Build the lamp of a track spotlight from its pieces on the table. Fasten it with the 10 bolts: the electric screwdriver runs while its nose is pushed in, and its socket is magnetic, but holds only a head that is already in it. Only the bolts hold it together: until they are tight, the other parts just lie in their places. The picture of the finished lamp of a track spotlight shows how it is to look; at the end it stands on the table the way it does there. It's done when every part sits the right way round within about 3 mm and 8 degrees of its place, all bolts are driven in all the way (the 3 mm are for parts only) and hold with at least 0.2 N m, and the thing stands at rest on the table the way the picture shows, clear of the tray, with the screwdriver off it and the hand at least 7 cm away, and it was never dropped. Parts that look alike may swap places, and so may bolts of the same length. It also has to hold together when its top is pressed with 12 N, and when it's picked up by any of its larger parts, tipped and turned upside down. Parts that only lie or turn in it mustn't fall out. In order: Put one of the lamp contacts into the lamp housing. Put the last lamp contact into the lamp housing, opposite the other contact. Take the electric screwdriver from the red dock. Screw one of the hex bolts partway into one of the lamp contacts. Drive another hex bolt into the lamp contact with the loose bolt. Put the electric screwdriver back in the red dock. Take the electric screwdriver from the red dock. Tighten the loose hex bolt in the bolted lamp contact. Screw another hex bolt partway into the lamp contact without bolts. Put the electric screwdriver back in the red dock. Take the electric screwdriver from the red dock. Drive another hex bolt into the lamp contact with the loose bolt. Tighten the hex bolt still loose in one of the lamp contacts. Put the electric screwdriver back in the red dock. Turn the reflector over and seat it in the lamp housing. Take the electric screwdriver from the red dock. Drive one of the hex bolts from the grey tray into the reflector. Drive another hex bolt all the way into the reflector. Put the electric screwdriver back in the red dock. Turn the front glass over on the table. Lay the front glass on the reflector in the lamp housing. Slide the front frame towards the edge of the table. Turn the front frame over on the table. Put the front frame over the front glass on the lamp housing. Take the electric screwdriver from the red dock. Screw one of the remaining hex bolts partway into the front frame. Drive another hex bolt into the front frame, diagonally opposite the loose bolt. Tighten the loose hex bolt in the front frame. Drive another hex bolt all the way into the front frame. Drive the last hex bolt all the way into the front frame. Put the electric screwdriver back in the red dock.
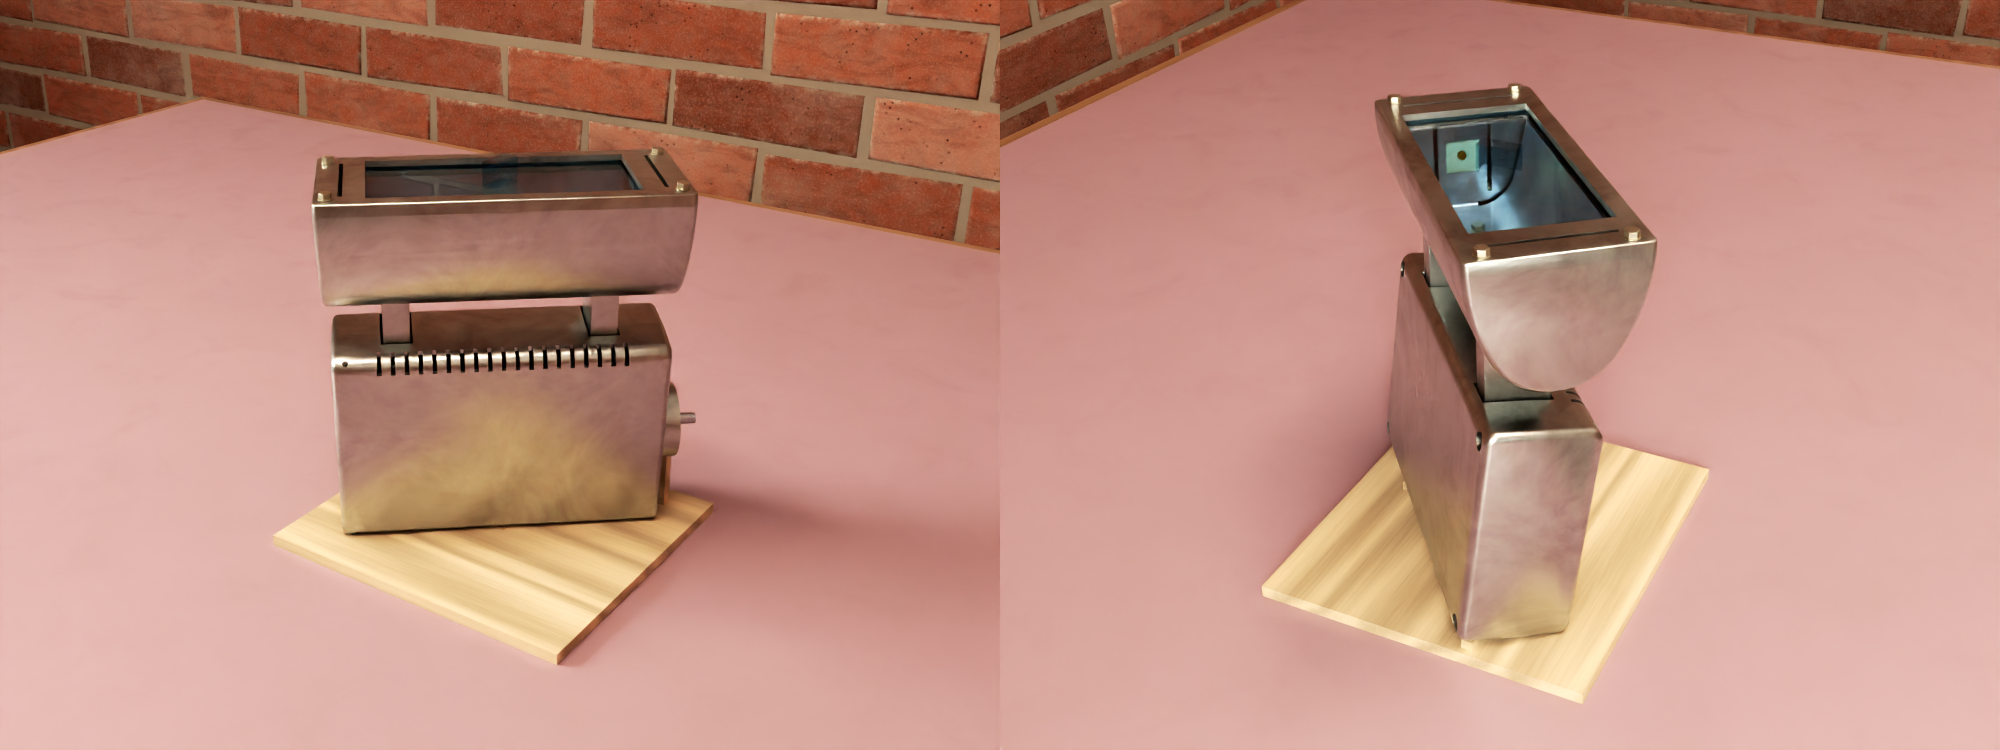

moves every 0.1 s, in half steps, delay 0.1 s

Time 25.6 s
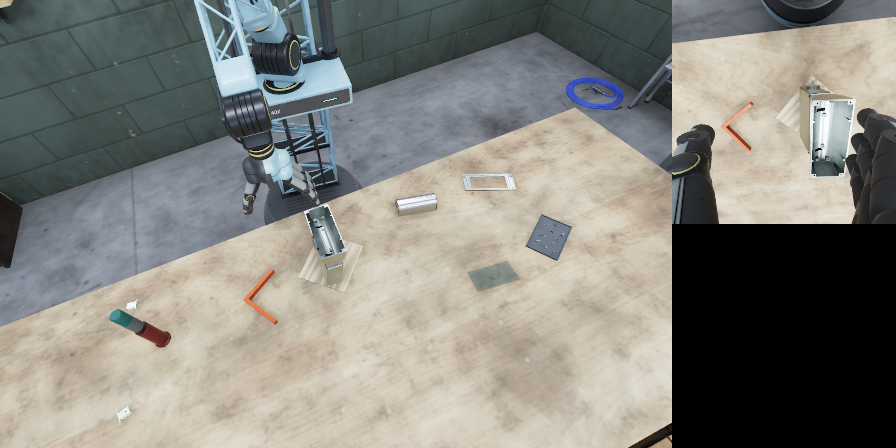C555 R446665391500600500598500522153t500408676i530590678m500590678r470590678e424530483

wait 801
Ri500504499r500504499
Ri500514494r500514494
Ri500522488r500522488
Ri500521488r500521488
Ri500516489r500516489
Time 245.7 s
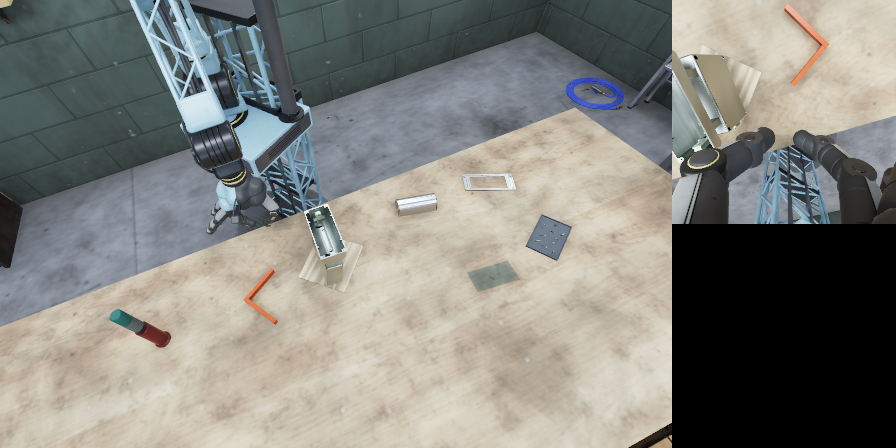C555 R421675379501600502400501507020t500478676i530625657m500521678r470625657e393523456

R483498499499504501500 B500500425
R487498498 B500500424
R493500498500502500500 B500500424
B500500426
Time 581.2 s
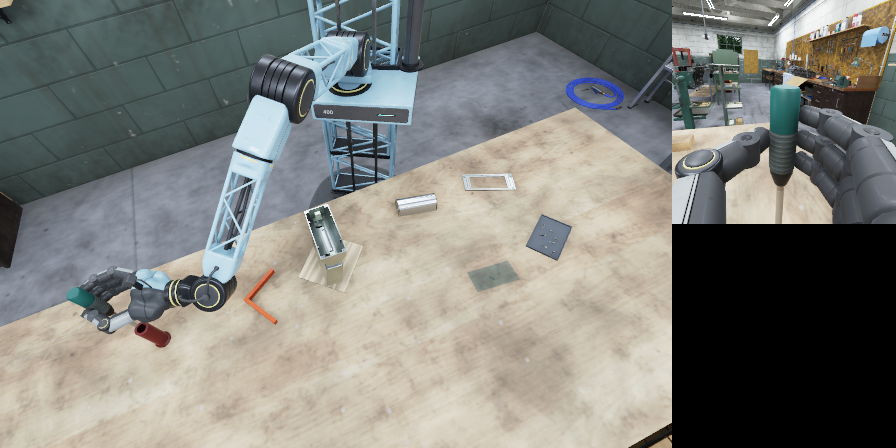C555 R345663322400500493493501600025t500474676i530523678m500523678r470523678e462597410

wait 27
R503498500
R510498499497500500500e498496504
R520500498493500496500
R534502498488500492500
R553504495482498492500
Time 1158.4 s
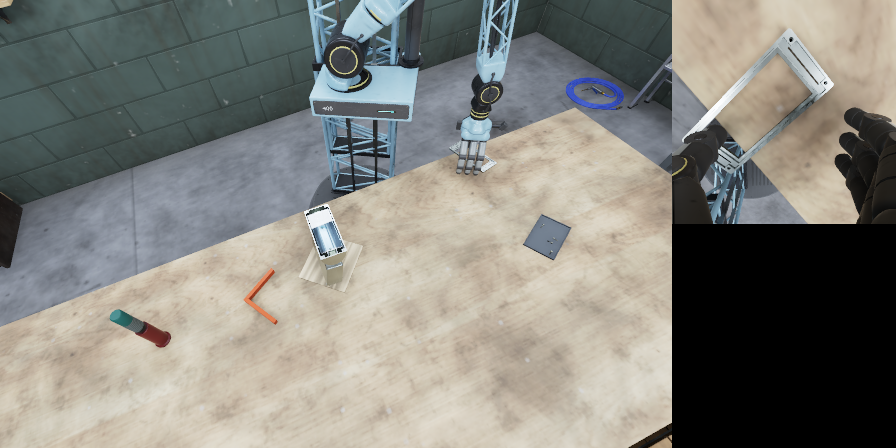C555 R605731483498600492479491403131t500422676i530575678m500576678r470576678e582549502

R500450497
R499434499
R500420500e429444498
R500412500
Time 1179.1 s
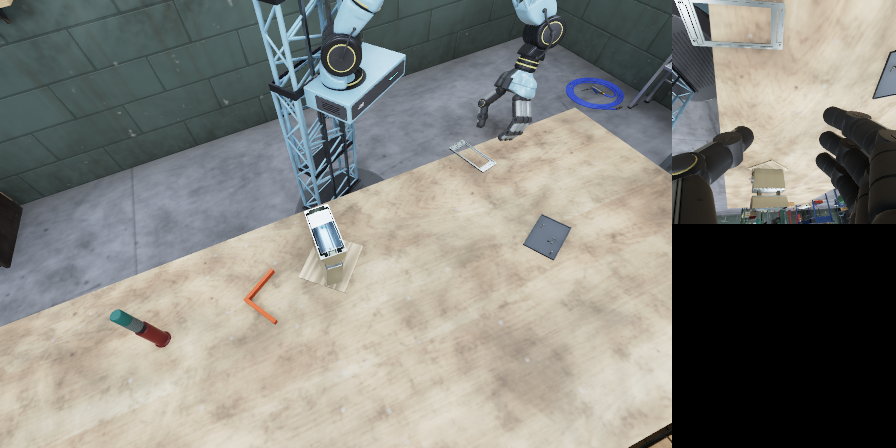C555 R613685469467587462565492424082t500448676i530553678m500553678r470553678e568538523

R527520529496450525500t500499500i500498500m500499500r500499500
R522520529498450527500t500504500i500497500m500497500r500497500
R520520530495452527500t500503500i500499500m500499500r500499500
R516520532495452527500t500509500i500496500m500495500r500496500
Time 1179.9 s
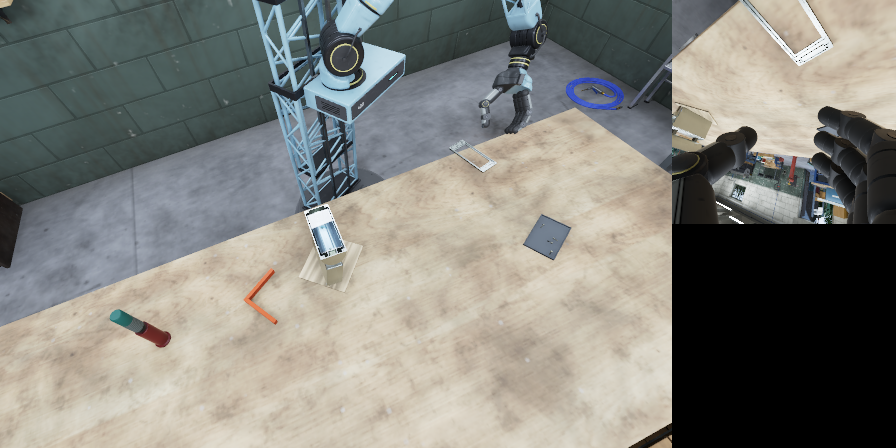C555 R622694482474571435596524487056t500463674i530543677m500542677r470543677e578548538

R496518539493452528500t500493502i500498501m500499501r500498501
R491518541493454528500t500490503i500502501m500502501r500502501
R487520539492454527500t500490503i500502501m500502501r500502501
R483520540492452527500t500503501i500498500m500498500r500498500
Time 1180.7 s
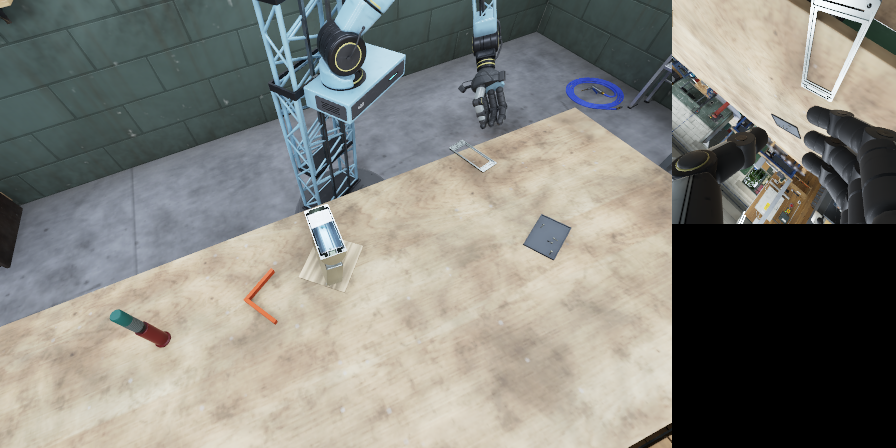C555 R616701499501557418565563544031t500476673i530531677m500530677r470531677e578553557

R466518540491454528500t500489503i500500501m500501501r500500501
R463520540488454528500t500484506m500504502r500503502
R459520541488454528500t500485505i500503502
R458520540488454528500
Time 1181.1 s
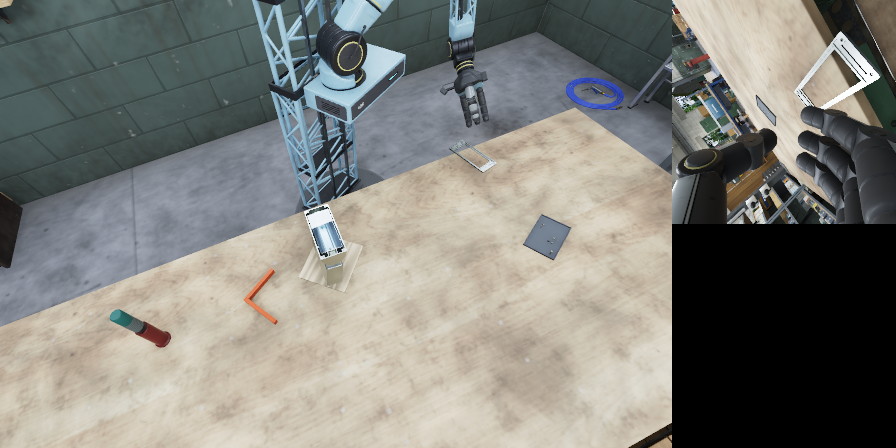C555 R609706508518552416532577555031t500474675i530528677m500528678r470528678e576556568

R455518537488454528500
R455518534486456526500
R457520530486458524500
R462526524485464519500
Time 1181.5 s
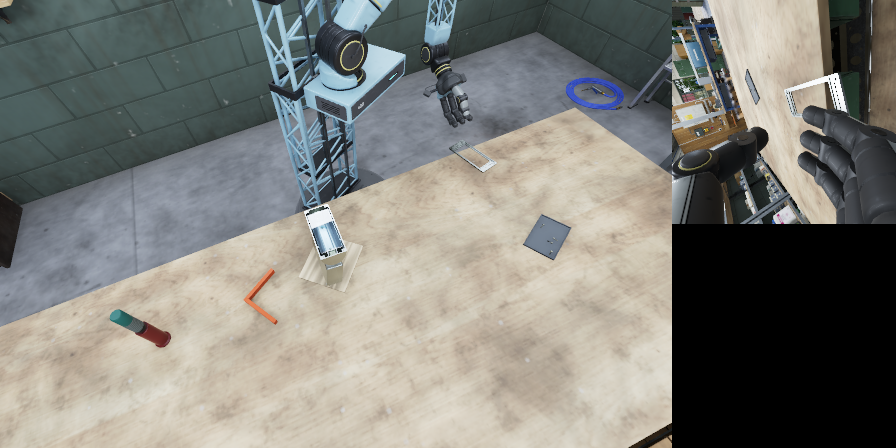C555 R600710516536549421496586552036t500470676i530529678m500529678r470529678e574561579

R470532520483472514500
R477536516483478508500
R483536511483486502500
R490532504485492498500
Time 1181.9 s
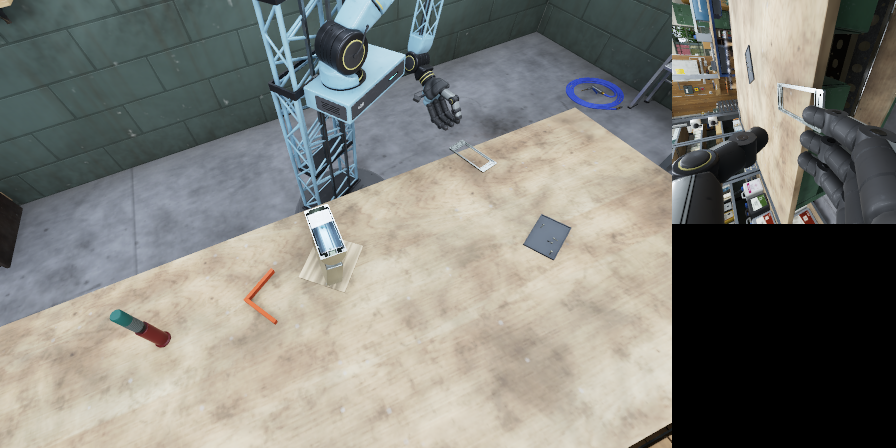C555 R594716520548543424479590538036t500470676i530529678m500529678r470529678e577576593

R496530501487496495500
R499524499492498494500
R500516497494500497500
R500508497496500498500
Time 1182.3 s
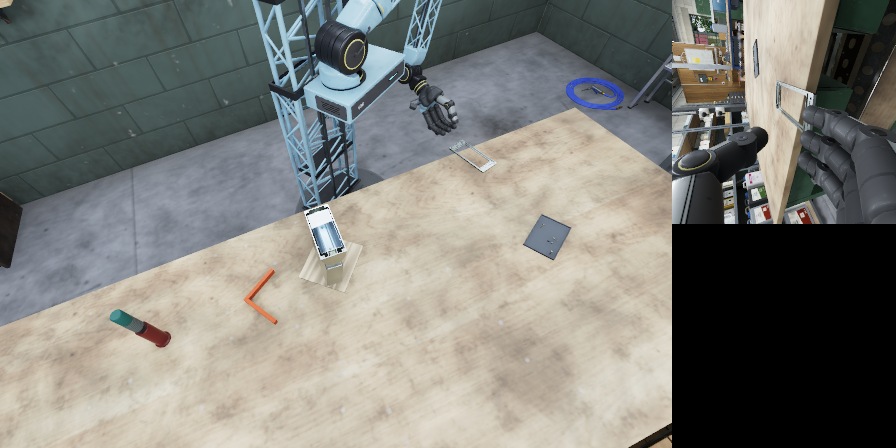C555 R594722520551535422481594529036t500470676i530529678m500529678r470529678e579588600

hold
hold
R500500500
hold
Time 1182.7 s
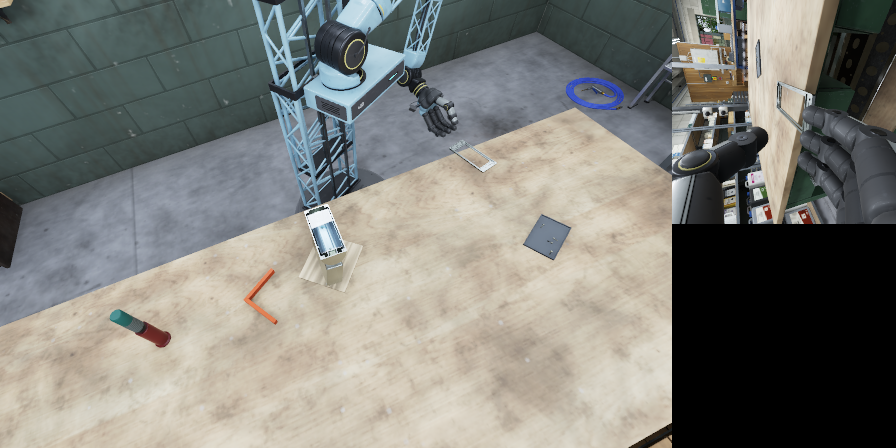C555 R594723520551534421481594528036t500470676i530529678m500529678r470529678e579589600

hold
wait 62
R500506497499500499500m500499500
R502514496494500497500
R502526493488500492500t500501500i500499500r500499500e519564515
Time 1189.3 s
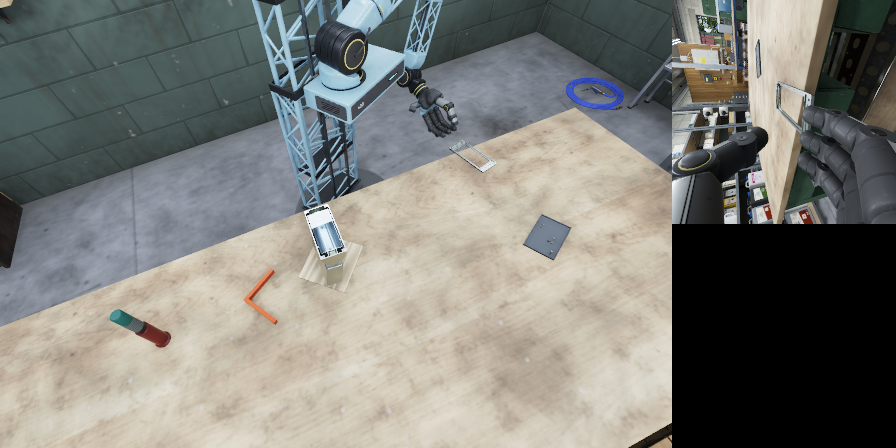C555 R594724519552532421483595527035t500470676i530529678m500528678r470529678e579592602

R502540490483500488500e528598518
R505550487481498485500t500501500
R506552483478498485500t500503499i500498499m500498499r500498499
R508548479479498487500t500507498i500496499m500496499r500496499
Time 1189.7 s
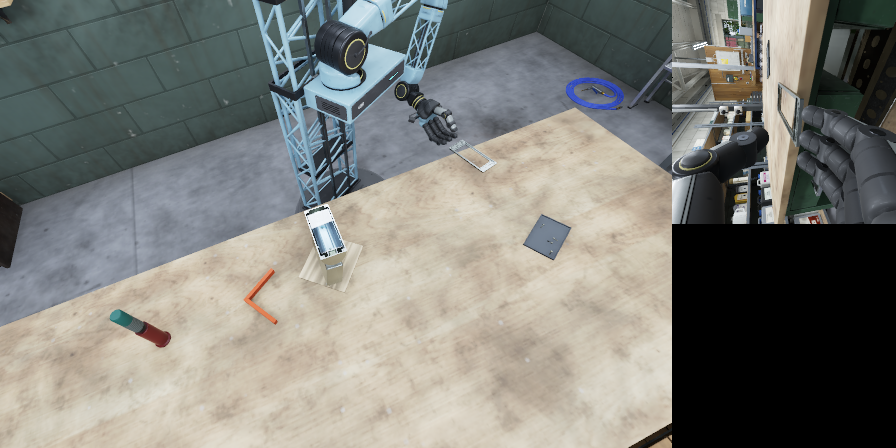C555 R595734517554515417492599512034t500471676i530528678m500528678r470528678e583616607

R514534476488498492500t500512496i500493498m500493498r500494498
R514518476493500496500t500511497m500494499r500494499
R512508481t500511497i500493499m500494499r500494499
R508504488t500494503i500502502m500502502r500502502
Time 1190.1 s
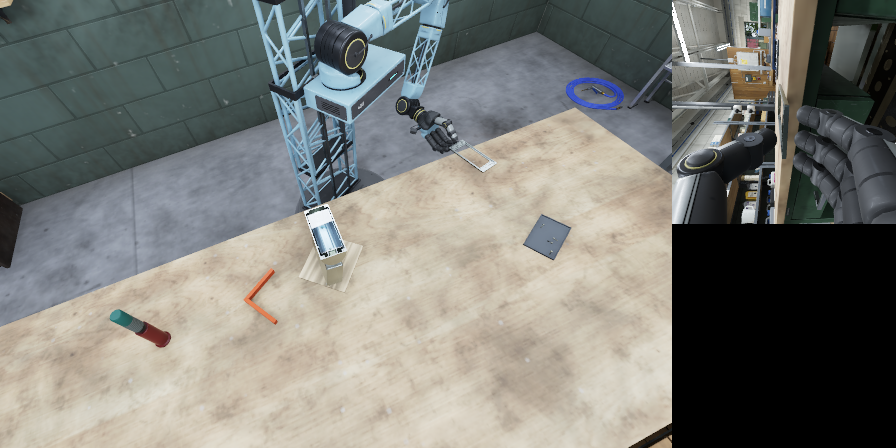C555 R598739512555506417497600505016t500482672i530521676m500521676r470521676e585628608

Ri500504502m500504502
hold
Ri500502500
hold
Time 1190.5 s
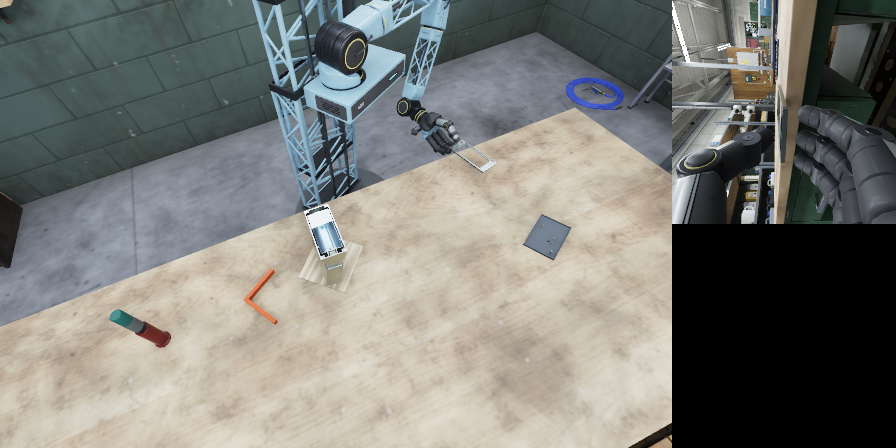C555 R598739511555507417496600506027t500474676i530524678m500524678r470524678e585628608

hold
Rt500499500
R503500497
R503500494t500501500i500499500m500499500r500499500
R503500492t500501500
R505500490
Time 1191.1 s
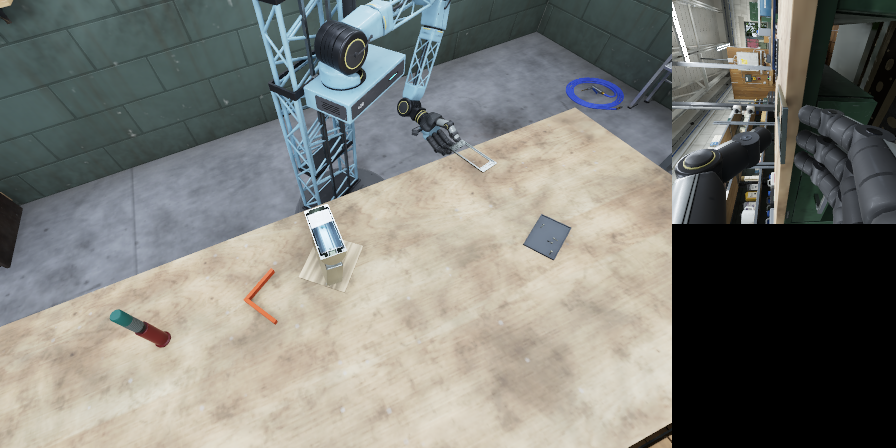C555 R599739510555507417496600506027t500474676i530524678m500524678r470524678e586628607

R506500492i500499500m500499500
R506500492i500501500r500499500
R504498493t500501500i500499500m500499500
R503498494
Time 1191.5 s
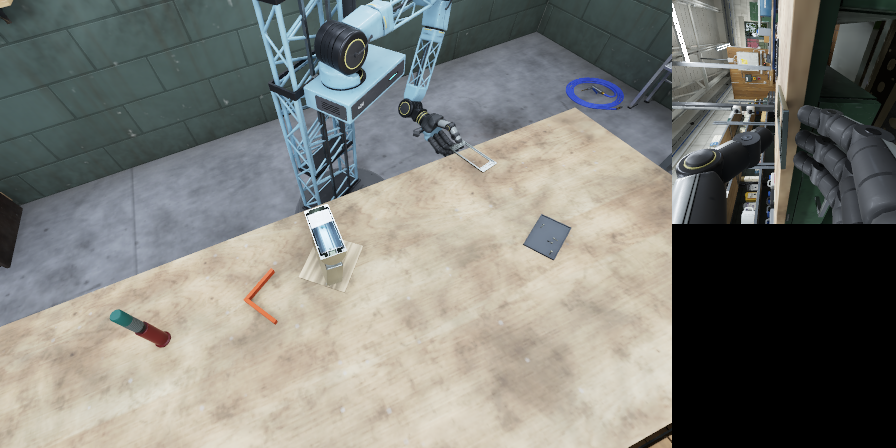C555 R600739509555507417496600506025t500475676i530524678m500523678r470523678e586628606

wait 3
R500500500
hold
Rt500501500i500499500m500498500r500498500
Rt500504500i500495500m500495500r500494500
Rm500495500
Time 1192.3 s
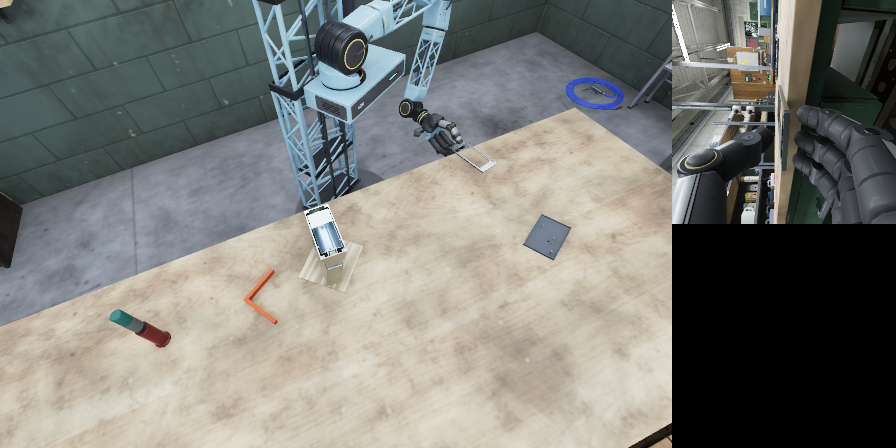C555 R600738508555507417496600506022t500476676i530521678m500521678r470521678e586628606

Rt500504500i500495500m500495500r500494500
Rt500504500i500495500m500495500r500494500
Rt500504500i500495500m500495500r500494500
Rt500504500i500495500m500495500r500494500
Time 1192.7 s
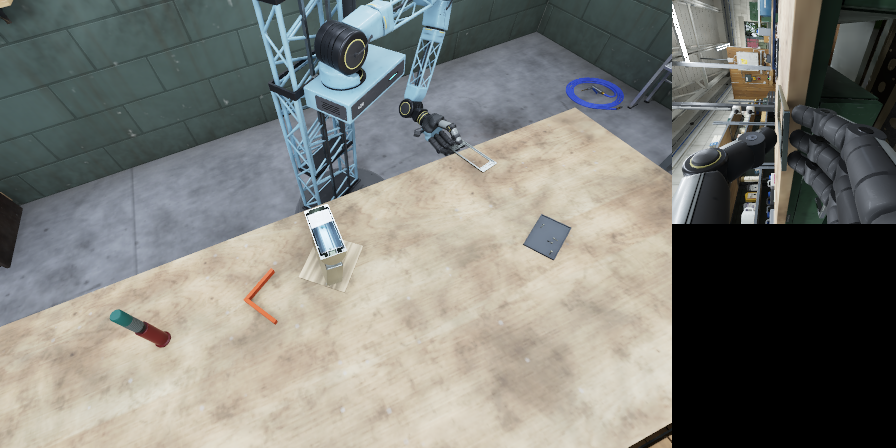C555 R600738508555507417496600506011t500481676i530515678m500515678r470514679e586628606

Rt500504500i500495500m500495500r500494499
Rt500504500i500495500m500495500r500494499
Rt500504500i500495500m500495500
Rt500504500i500495500m500496500r500499500
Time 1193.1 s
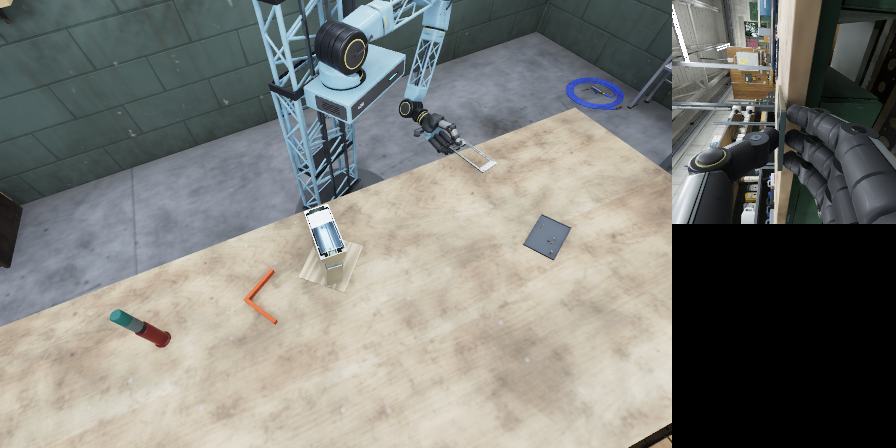C555 R600739508555507417496600506002t500485676i530511678m500510678r470509678e586628606

Rt500502499i500499499m500499499r500499499
Rt500507497i500498498m500497498r500496498
Rt500512494i500496497m500495497r500492497
Ri500494497m500494497
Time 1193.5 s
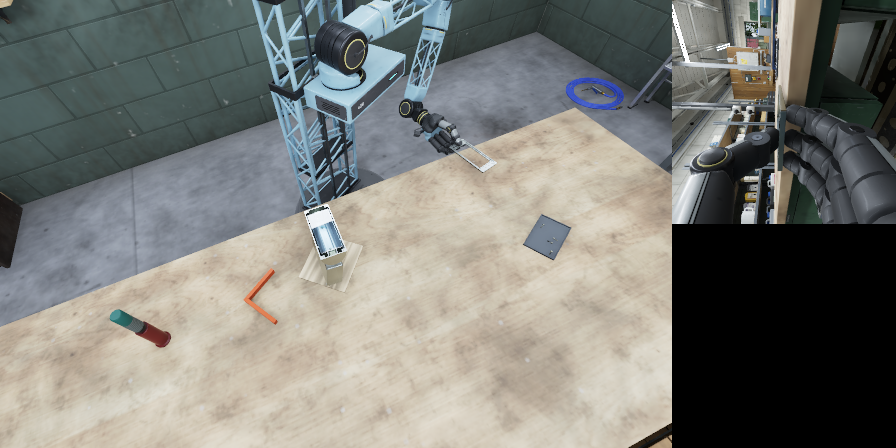C555 R600739508555507417496600506000t500487675i530509678m500508678r470508678e586628606

Rt500511495m500494498
Rm500494498r500493497
hold
Ri500494498
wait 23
Rr500493497
hold
hold
hold
hold
hold
hold
hold
hold
hold
hold
hold
hold
hold
R500496500
R500490500500498500500
R497480500498498504500m500495498
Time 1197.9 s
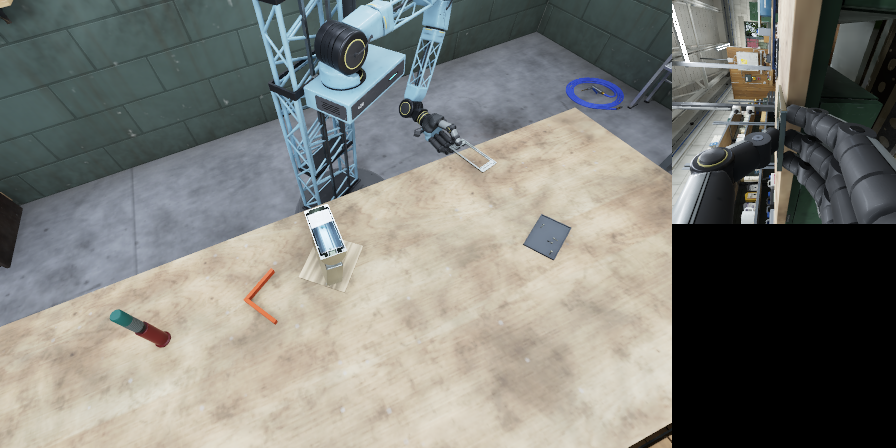C555 R601738508555507417496600506000t500487675i530509678m500508678r470507678e586627606

R497470500494500508500
R499464499484500523500
R500462500472500540500
R499466501464498553500e500464492
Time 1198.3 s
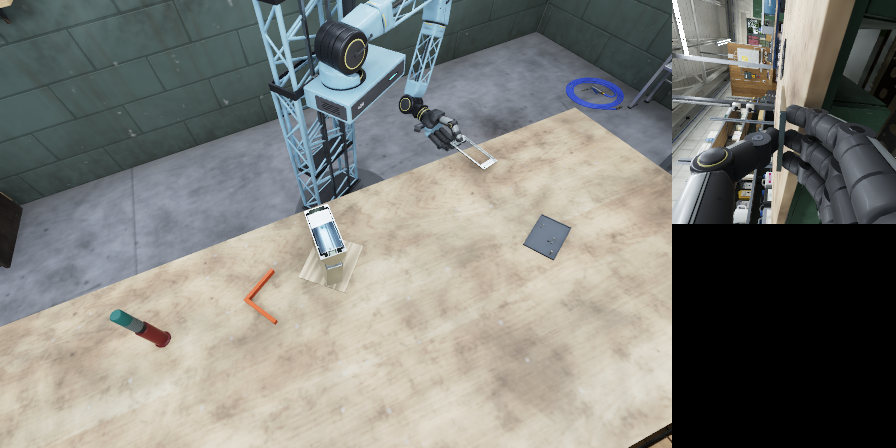C555 R600732508555507417483599497000t500487675i530509678m500508678r470507678e585620606

R500472503460498559500
R500478500458500561500
R500480500455500561500
R500484500455498561500
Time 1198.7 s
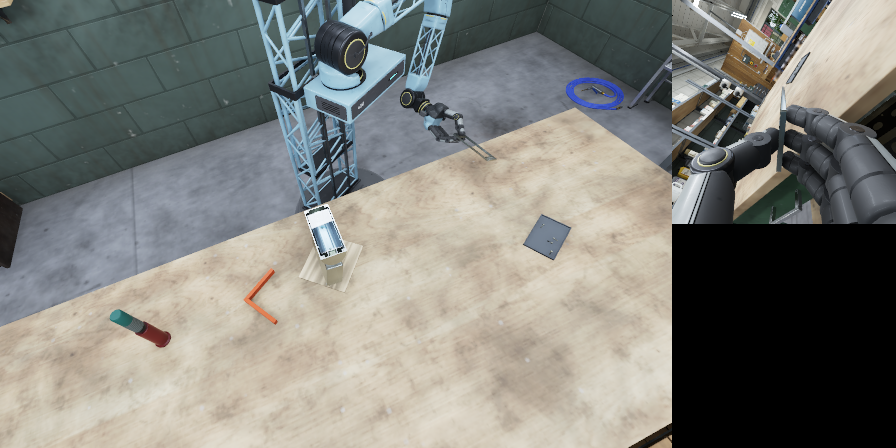C555 R600726509553506415443577470000t500487675i530509678m500508678r470507678e585614605

R500486500455498564500
R499488501455500564500
R499492501455500564500
R499496501454498565500i500493497
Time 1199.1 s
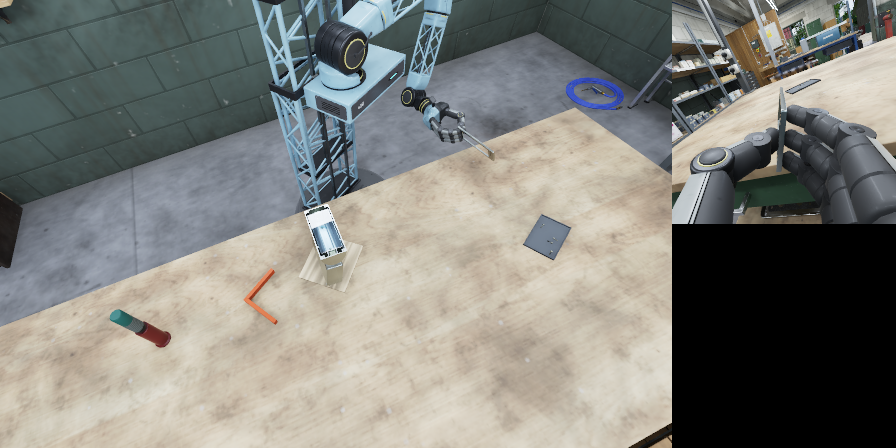C555 R600723509551502414417529451000t500487675i530509678m500508678r470507677e585613605

R500500500452498566500
R500504500452498566500
R497510500451498568500
R496514501449498569500
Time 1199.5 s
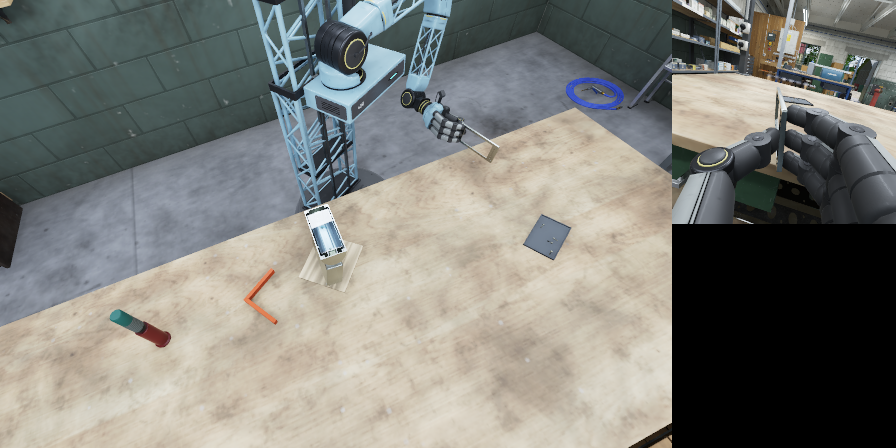C555 R600723509552498415419468451000t500487675i530509678m500508678r470507677e585618606

R499516501449498569500e506536500
R500520500449498569500
R499524499448498570500
R497526500449498569500
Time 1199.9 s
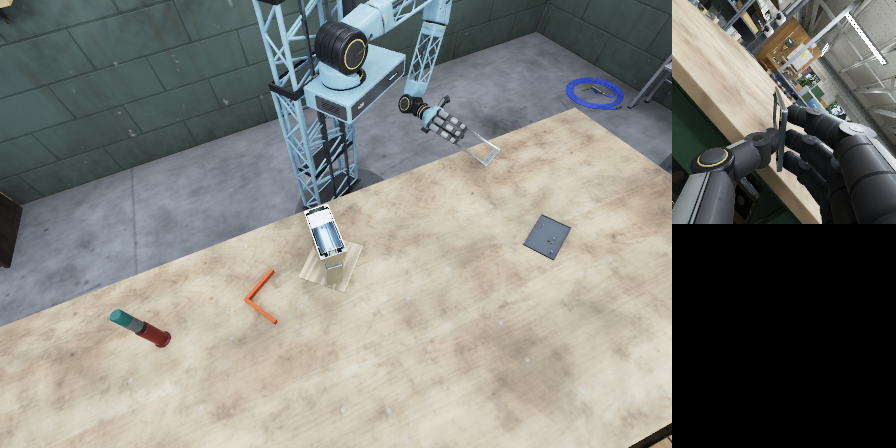C555 R600727509556494417451417473000t500487675i530509678m500508678r470507677e586626606

R497528503455500561500
R496528507463500551500
R494526511476498533500
R495524513488498517500
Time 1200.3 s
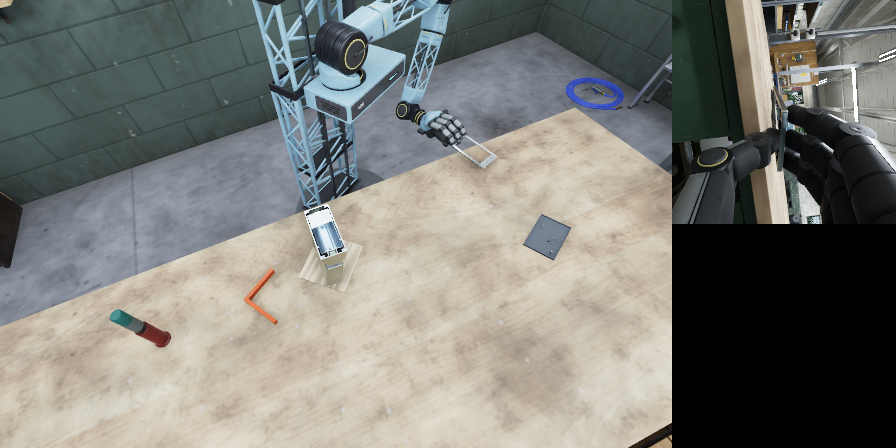C555 R599733510559493419491400502000t500487675i530509678m500508678r470507677e585634608

R495520510
R496518507
R498514504
R499510501r500493497
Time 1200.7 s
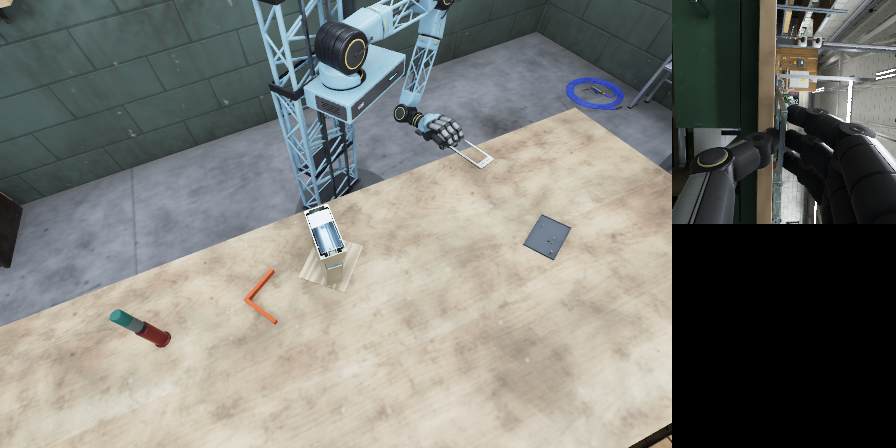C555 R598738513560493420495400505000t500487675i530509678m500508678r470507677e585638609

R499506501
R499506501
Ri500494498
hold
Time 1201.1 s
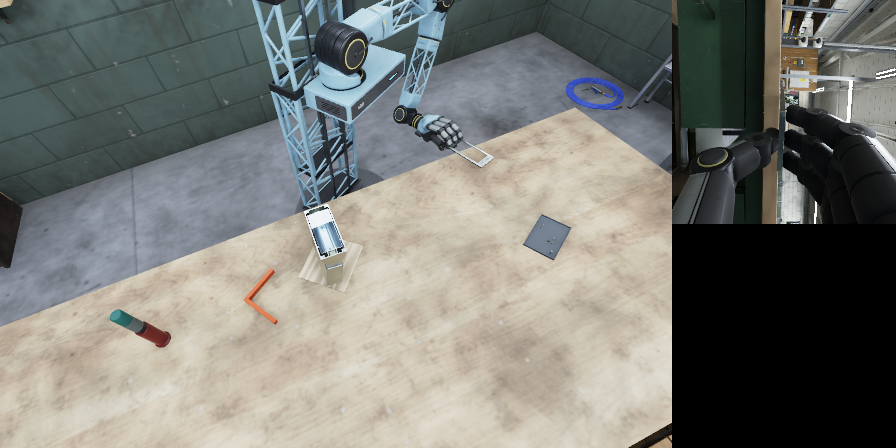C555 R598739513559493420495400505000t500487675i530508677m500508678r470508678e584639609

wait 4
Rt500507498i500496499m500497499r500495498
Rt500502500i500499500m500499500r500499500
Rt500499500i500501500m500501500r500501500
hold
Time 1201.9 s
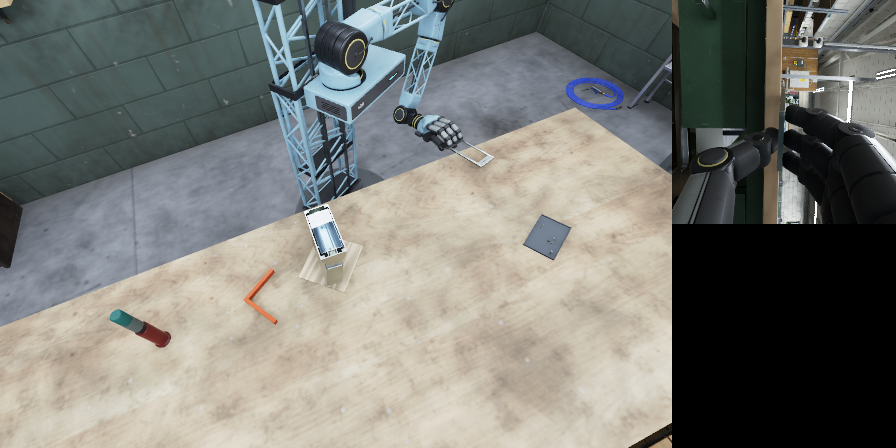C555 R598739513560493420495400505000t500486676i530508678m500508678r470509678e584639609

Rt500499499i500502499m500501499r500500499
Ri500502500m500501500r500501500
Rt500496499i500504500m500504500r500503499
Rt500491500i500509501m500510501r500511500
Rt500488501i500512501m500513501r500514500
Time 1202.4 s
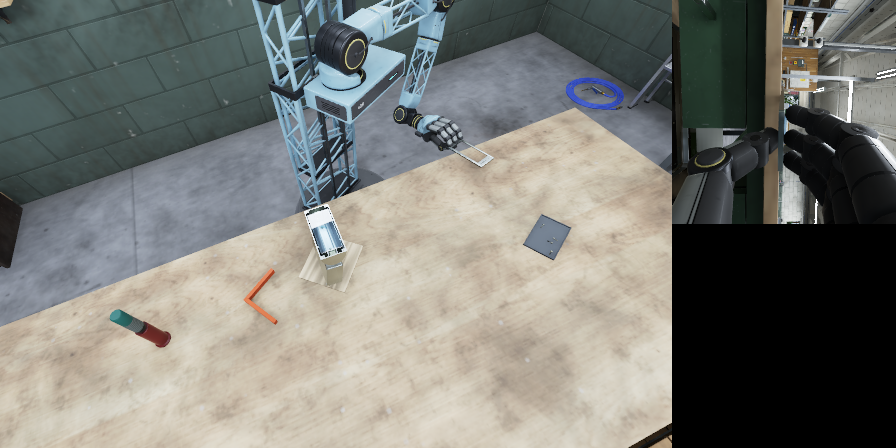C555 R598739513559493420495400505005t500483675i530512677m500511678r470511678e584639609

Ri500511500m500512500
Rt500495501i500507500
hold
hold
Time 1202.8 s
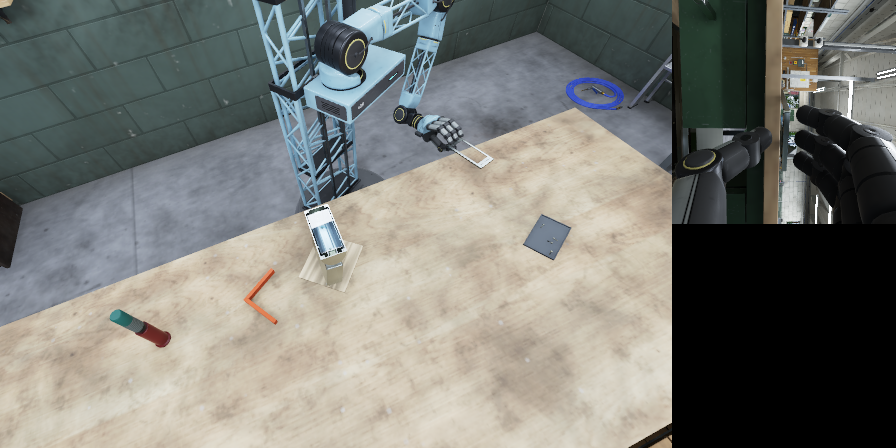C555 R598739513559493420495400505027t500473676i530523678m500524678r470524678e584639609

Ri500501500
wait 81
R497500503
R494500505i500501500r500501500
R490500512499500501500t500499500i500502500m500502500r500502500
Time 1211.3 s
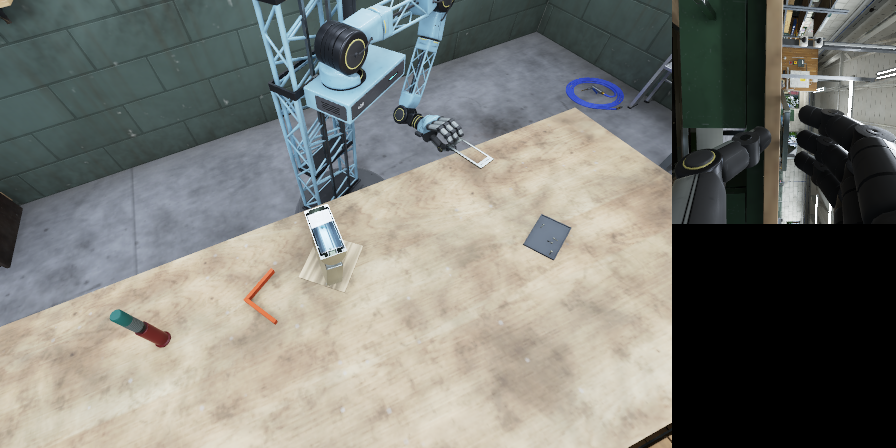C555 R598739513559493420495400505029t500473676i530524678m500525678r470524678e584639609

R487498518i500501500m500501500r500501500
R484494523501500501500t500497500i500503500m500503500r500503500
R481490523506500503500t500499500i500501500m500501500r500501500
R484480521510500507500t500496500i500503500m500503500r500503500
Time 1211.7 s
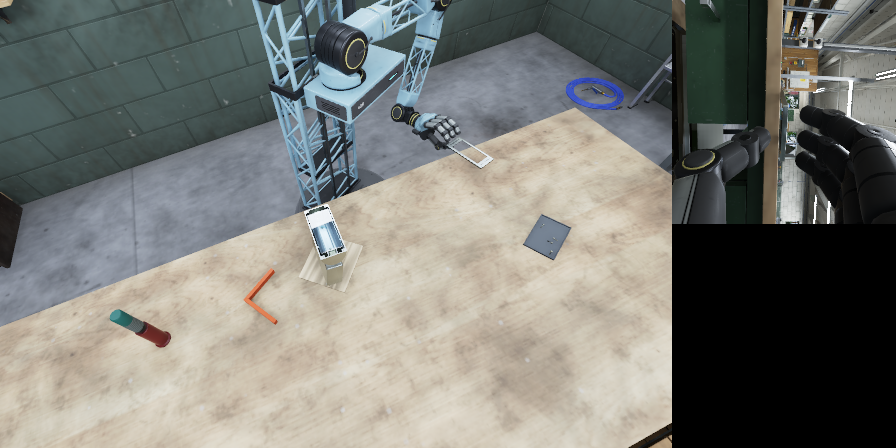C555 R595738517560494420497400505032t500472676i530527678m500526678r470527678e582636611

R488466517517500512500t500499500i500501500m500501500r500501500e506416486
R490458512519502515500t500496500i500503500m500504500r500503500
R491456508521502516500t500500499i500501500m500501500r500501500
R494464505518500513500t500496500i500503500m500503500r500503500
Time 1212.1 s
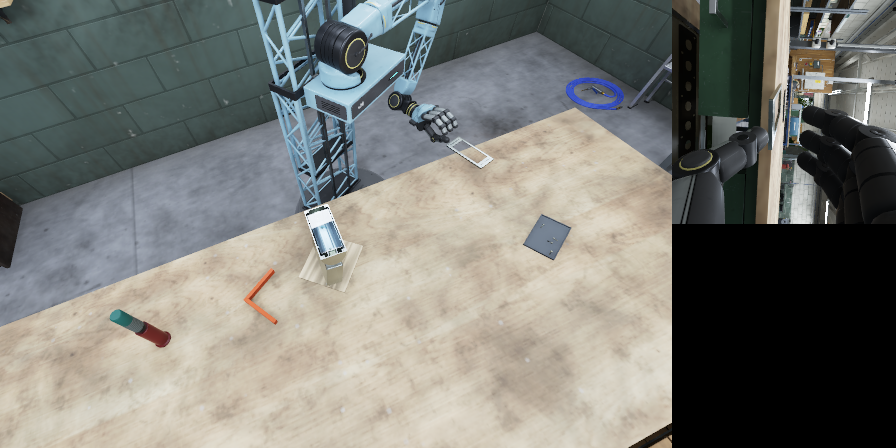C555 R592732521559510420506400493037t500469676i530529678m500529678r470529678e583615607

R497474503512500508500t500494500i500506500m500506500r500506500
R500486503506500503500i500506500r500506500
Rt500495500
hold
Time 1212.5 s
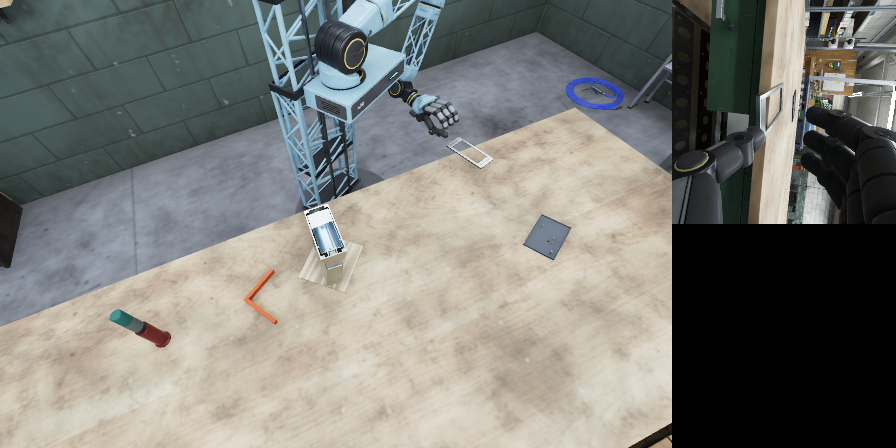C555 R591727522559519421511402485047t500464676i530534678m500534678r470534678e583606605

hold
hold
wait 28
R500498500503502500500
R500496500503506497500
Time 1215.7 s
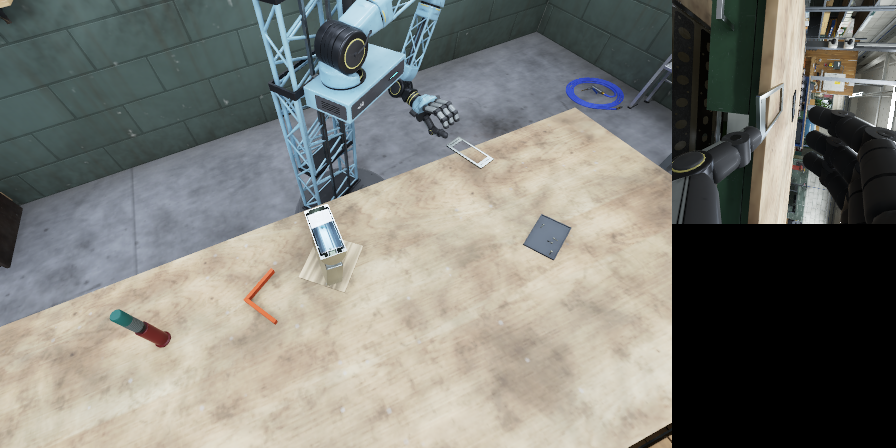C555 R591727522559519421511402485050t500462676i530535678m500535678r470535678e583606604

R501494499503512494500t500499500i500501500m500501500r500501500
R504490499506518492500
R506484497510526488500t500498500i500502500m500502500r500502500
R506480497512534483500
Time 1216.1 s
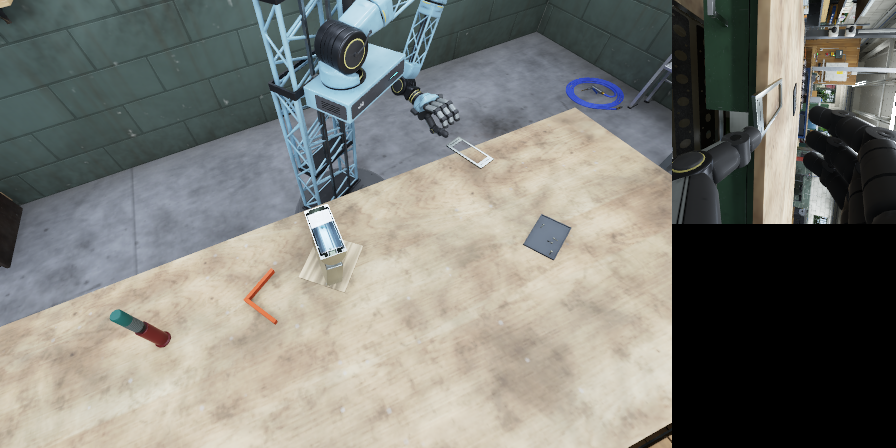C555 R592725521551520416504402480051t500462676i530536678m500536678r470536678e585600600

R509480497512540481500t500498500i500503500m500503500r500503500
R512478495514544476500t500498500m500502500r500502500
R513476493514548474500t500497500i500503500m500502500r500503500
R510478493514548474500m500502500
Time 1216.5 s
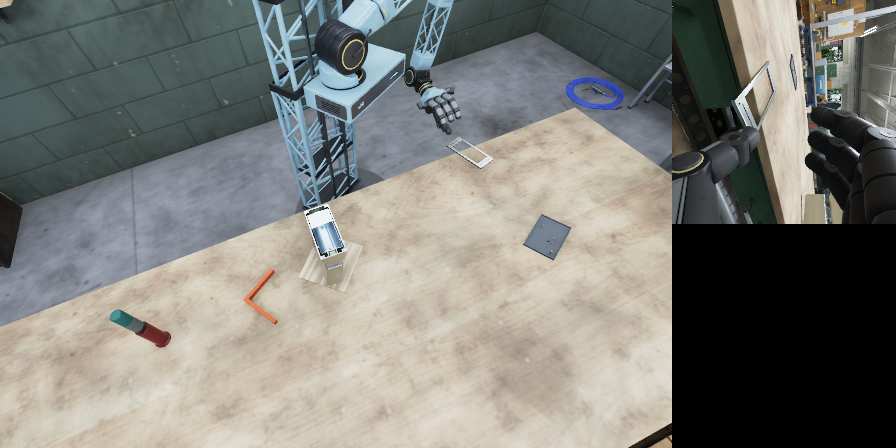C555 R593721521527522406481406472055t500460676i530538678m500538678r470538678e588589589

R510480493512548472500t500497500i500502500m500502500r500502500
R510480493512548472500i500502500m500502500r500502500
R510482493511548471500t500497500i500503500m500503500r500503500
R510484493511548471500
